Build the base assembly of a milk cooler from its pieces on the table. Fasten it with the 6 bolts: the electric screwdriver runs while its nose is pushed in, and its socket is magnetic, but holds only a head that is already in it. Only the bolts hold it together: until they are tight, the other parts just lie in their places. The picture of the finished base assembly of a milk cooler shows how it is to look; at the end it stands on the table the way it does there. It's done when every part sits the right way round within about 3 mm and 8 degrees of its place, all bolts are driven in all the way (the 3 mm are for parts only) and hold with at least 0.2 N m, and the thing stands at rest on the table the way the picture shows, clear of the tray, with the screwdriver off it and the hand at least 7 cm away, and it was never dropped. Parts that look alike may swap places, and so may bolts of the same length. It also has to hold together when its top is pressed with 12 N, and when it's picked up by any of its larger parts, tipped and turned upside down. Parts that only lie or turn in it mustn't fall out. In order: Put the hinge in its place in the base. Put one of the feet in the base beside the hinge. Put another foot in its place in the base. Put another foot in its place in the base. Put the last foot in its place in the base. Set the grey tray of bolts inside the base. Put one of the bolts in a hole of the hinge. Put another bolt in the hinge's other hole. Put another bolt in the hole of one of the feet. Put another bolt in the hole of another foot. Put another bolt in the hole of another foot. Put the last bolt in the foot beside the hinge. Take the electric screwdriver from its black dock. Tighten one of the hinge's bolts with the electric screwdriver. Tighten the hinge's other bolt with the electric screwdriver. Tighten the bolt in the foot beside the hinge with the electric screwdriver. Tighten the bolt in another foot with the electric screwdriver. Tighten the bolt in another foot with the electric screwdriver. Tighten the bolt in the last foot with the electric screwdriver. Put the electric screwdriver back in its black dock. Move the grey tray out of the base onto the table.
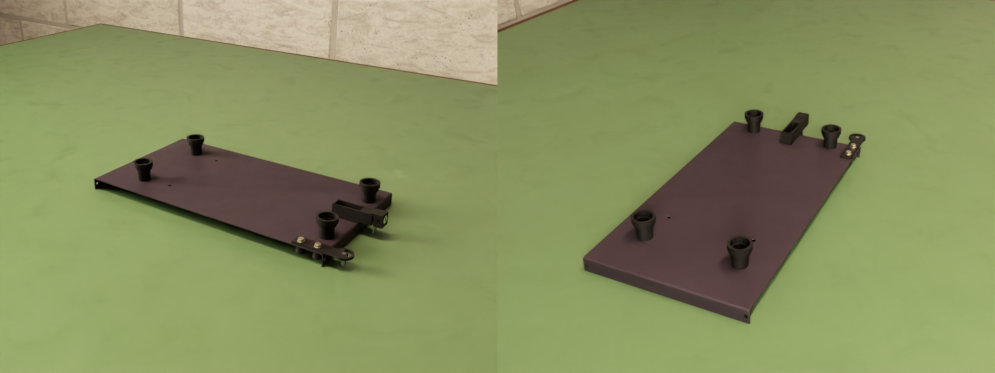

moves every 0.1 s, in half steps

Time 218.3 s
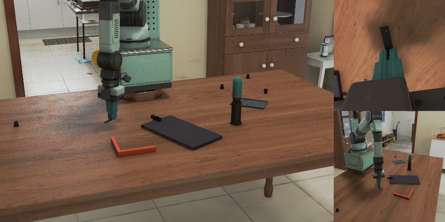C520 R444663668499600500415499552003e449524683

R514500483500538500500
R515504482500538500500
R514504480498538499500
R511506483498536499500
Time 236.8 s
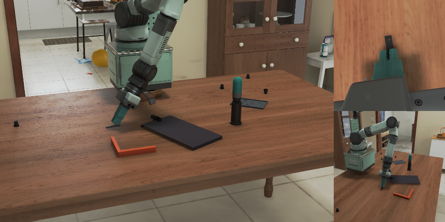C520 R447664660451584477457500590003e507541688

R507478501515496473500
R513478500516496469500
R517478498517496467500
R518480500517496467500
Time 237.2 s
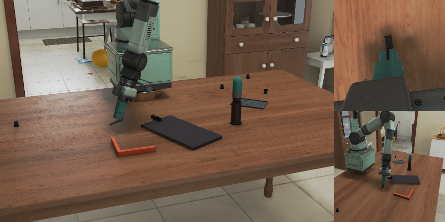C520 R450659660473595486454499589003e488527686

R520480501517496467500
R524482502518494468500
R527482502520494467500
R529486503520496467500
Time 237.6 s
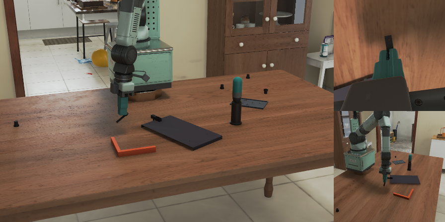C520 R455655661496600499450499587003e472520686

R530488501518496468500
R533490501518496468500
R533490504520494467500
R533490507521494468500
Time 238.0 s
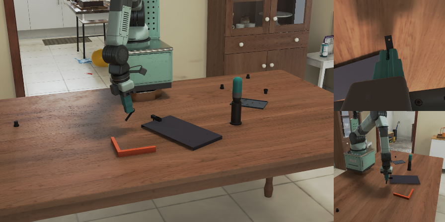C520 R462653661519597513447499585003e462521685

R533490507520496470500
R535490505520496470500
R533490507521494468500
R534492510521494468500
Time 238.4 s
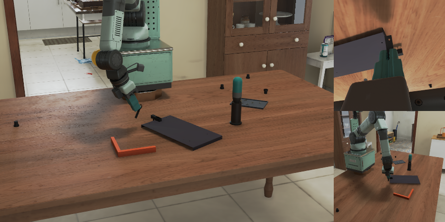C520 R469651663539587529443498582003e455525681

R532494508520496470500
R531494510520496470500
R529494511523496469500
R528498510521494471500
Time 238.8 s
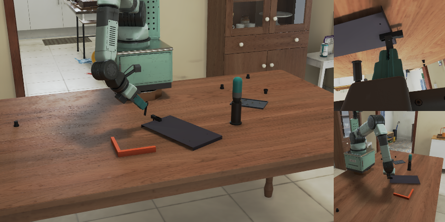C520 R475649665554573541441499580003e449534677

R525502510521494471500
R522504511521496471500
R522504508523496472500
R520508507523494472500
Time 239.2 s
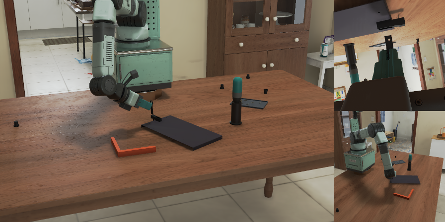C520 R481650667567550555437499577003e445547672

R518510507523494472500
R513514506523496472500
R511516506520496475500
R507520504515496482500
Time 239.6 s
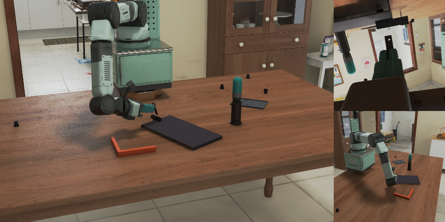C520 R484653668572527564433499575003e441563669

R504518501510498488500
R502510501505500494500
hold
R500500500
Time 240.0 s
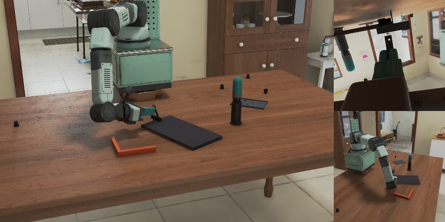C520 R484655668572522565433500574003e441570669

hold
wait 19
R501504498
R503506500
R503510503
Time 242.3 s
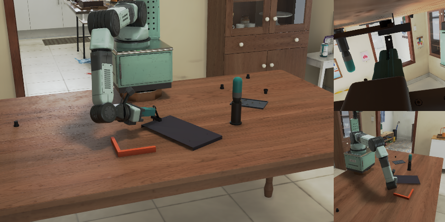C520 R484656668572522565433500574003e441571669

R502514501
R502514501
R502512501
hold
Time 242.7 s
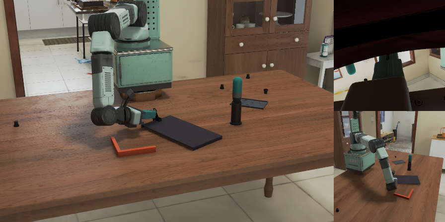C520 R484659668572522565433499574003e441573668

R500504500
hold
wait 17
R500500500500500500514
R500500500500500500508
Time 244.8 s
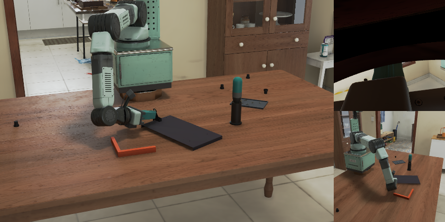C520 R484659668572522565433500574003e441574668

hold
hold
hold
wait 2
R498502499
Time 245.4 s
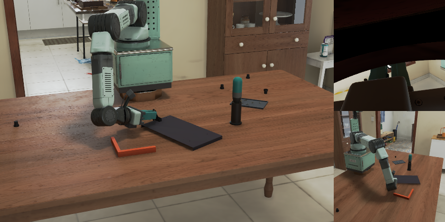C520 R484659668572522565433500574011e441574668

R495504496
R491506495
R491506492
R492506494
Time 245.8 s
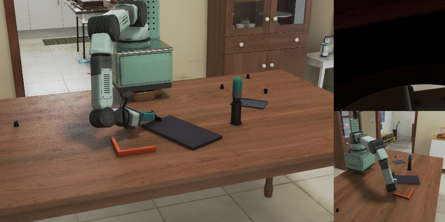C520 R483660667572523565433499574011e441576668

R495506496500500500519
R497504497496500505500
R497500497490500512500
R498496499483500520500
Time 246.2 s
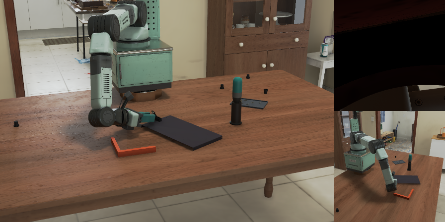C520 R482661666572527564433499575028e441573668

R500494500480500525500
R501494498477500528500
R502496501475500526500
R502496501474500528500
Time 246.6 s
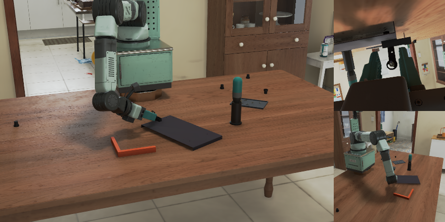C520 R482660667564550558434499575030e446558669

R499496502476500529500
R500494500477498528500
R500494500477498528500
R500496500476500529500
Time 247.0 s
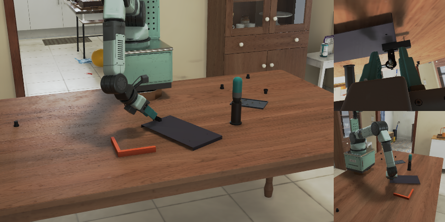C520 R482659667551572547434498575030e454543673

R500496500474500528500
R499496502474500528500
R497496500476500529500
R500494500477500528500
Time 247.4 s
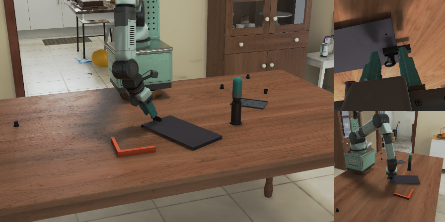C520 R482658667534588532434498575030e463531678

R501494498475498526500
R501494498474500528500
R500496500476500529500
R500496503477500528500
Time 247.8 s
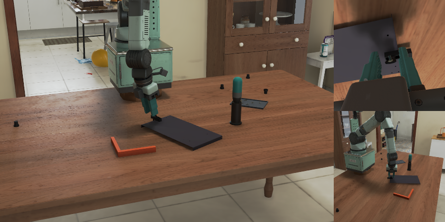C520 R482657667515598515434498575030e475523685

R502496501475498526500
R500496500474498528500
R500496500476500529500
R502496501476500529500
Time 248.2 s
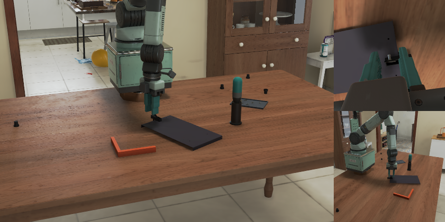C520 R483656667494600497434499575030e491520693

R500496500474500528500
R500496500474500528500
R500496500474500528500
R500496500476500529500
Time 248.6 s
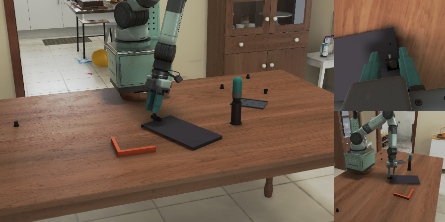C520 R483655667475594479435499576030e513524705

R500498500476498529500
R500498500474498528500
R500498500474500528500
R500498500475500526500
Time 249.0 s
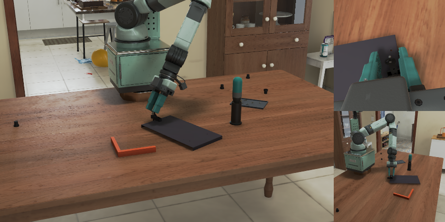C520 R482655667456582463434499575030e537540725

R502500501474498528500
R502500501474498528500
R503500500474498528500
R501500498475500526500
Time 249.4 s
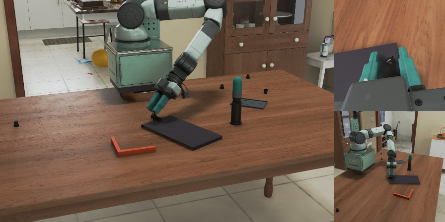C520 R483655667442563449434500575030e551571755

R503502500475500526500
R502502501478498523500
R500502500482498519500
R498500499490500512500
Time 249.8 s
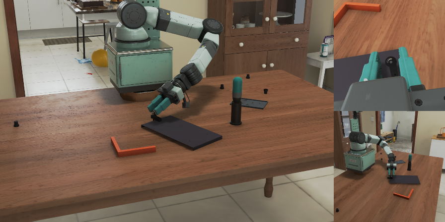C520 R483655667433543440433500574030e545602776

hold
hold
hold
hold
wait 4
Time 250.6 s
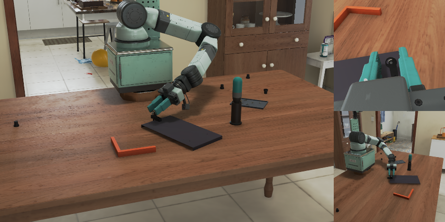C520 R483655667432541439433500575030e544605777

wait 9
R499502502499500502500
R497502500499502502470
hold
hold
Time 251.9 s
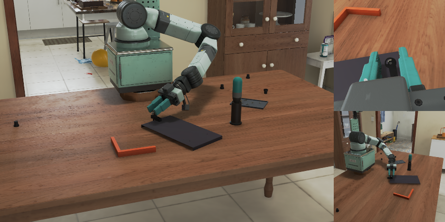C520 R483655667431540439434500575030e544606777

hold
hold
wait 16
R498494499
R492478494501502498500
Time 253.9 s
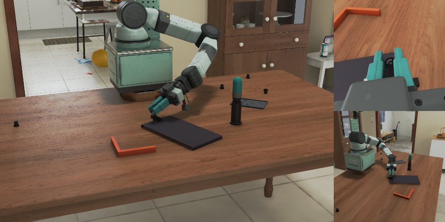C520 R482655667431540440434500575017e544605777

R488470493504508495500
R491478498508520491500e518462463
R497486503510528488500
R501492508510532485500
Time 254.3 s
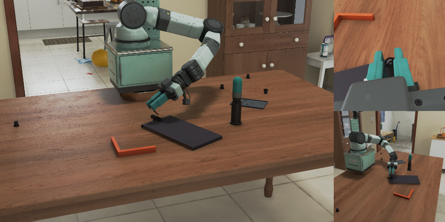C520 R481650666427547451444500583017e547597769

R503494513508532484500
R505498512508530484500
R506500515510532482500
R507502516507532482500
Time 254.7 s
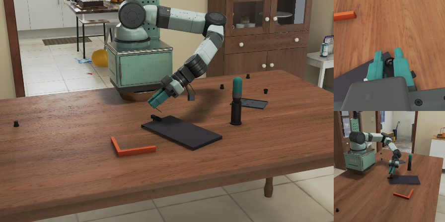C520 R482649669424559472465500594017e550588759

R507504519505532481500
R509508520505532481500
R509508520504532480500
R511510522503532481500
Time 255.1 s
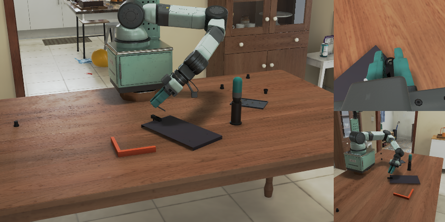C520 R483650673428569489485500599017e550581750

R512510523503532481500
R511512522501532480500e496478471
R511512522498530480500
R512512523498530480500
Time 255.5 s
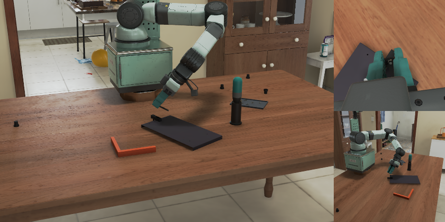C520 R486653678440580507512500599017e550575744

R514514524497532482500
R513514521495532481500
R513514521495532481500
R513516521494532482500
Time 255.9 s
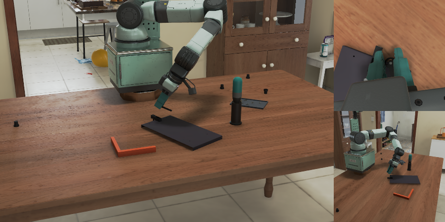C520 R489656683454587517535500594017e548570739

R513516521491532482500
R511516522491532482500e496484489
R512516520491532482500
R513520519490532484500
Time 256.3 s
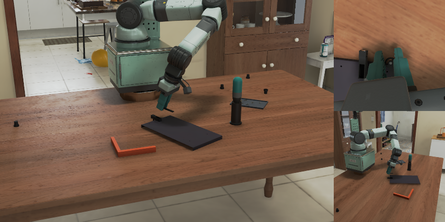C520 R492660688471594520556500583017e548566736

R511520515489530485500
R511520512487528487500
R509522508489524488500
R505522504494516492500e501510496
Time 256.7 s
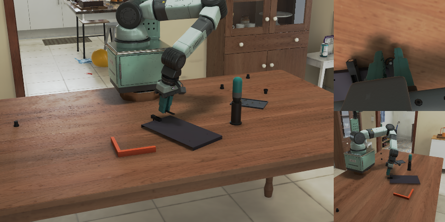C520 R494664690484597517572500569017e547564734

R502518501497508497500
R500510503
hold
R500500500
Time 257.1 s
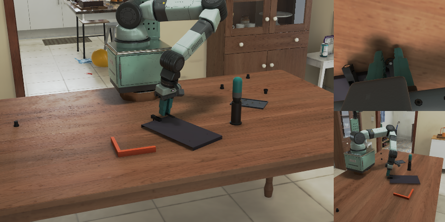C520 R494667691486598516575500567017e547566734

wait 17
R500500500498500499500
R500502500498500496500
R500504500497498495500
R500504500495498496500
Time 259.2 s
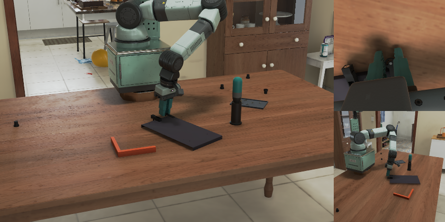C520 R494667691488598514574499567017e547566734

R500502500495500496500
hold
R499502502497500497500
hold
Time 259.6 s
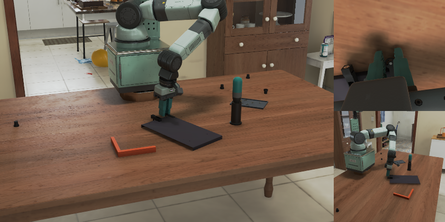C520 R494668691490599512574499567017e547565734

R500500500498500499500
hold
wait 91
R500500500500500500515
R500500500500500500508
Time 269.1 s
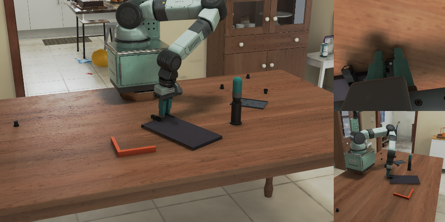C520 R494668691491599511574499567017e547565734

hold
hold
R500496500500498500500
R500482500502494501500
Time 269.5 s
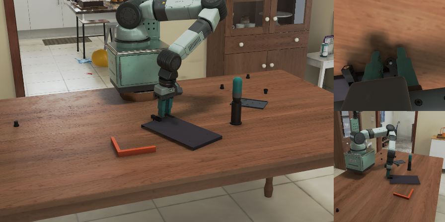C520 R494667691491599511574499568025e547565734

R504470501503488503500
R513472503505476504500
R522476505505468507500e508492540
R530480507505464509500
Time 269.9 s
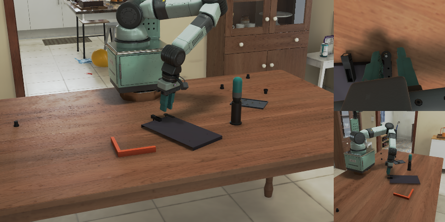C520 R497662691486598512562499578025e548561739

R538480511505464509500
R543482515506464508500
R548484517505464509500e506496562
R552484519502464510500
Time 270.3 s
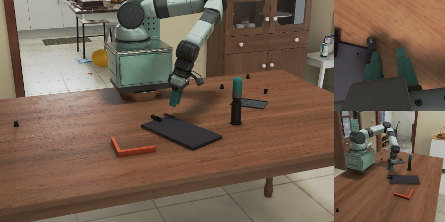C520 R506658694476596511539499592025e549559752

R547488518502468507500e499486551
R525494510502482504500e490454502
Re482428459
Re473420441
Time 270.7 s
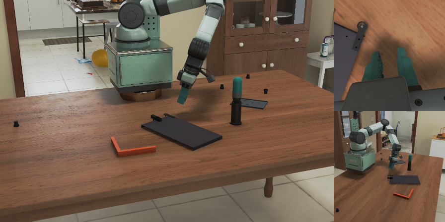C520 R512656696471595508524500597025e547551754

Re469426440
Re468436442
Re465444442
Re464450444
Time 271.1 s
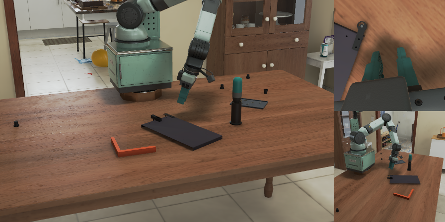C520 R512656696471595508525500597025e540536742

Re465458448
Re464464449
R502500501e466470453
Re467474455
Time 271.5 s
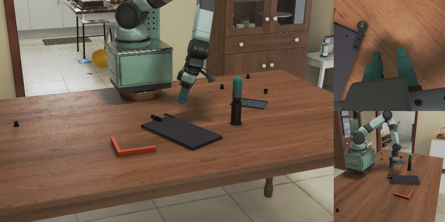C520 R512656696471595507525500597025e533528731

Re468478458
Re469482459
Re469484462
Re471486463
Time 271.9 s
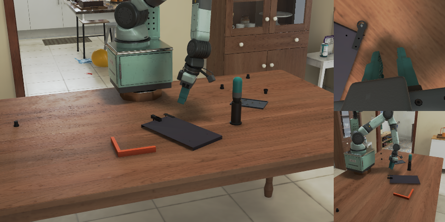C520 R512656696471595507525500597025e526524722

Re470488464
Re471490466
Re471492466
Re471494466
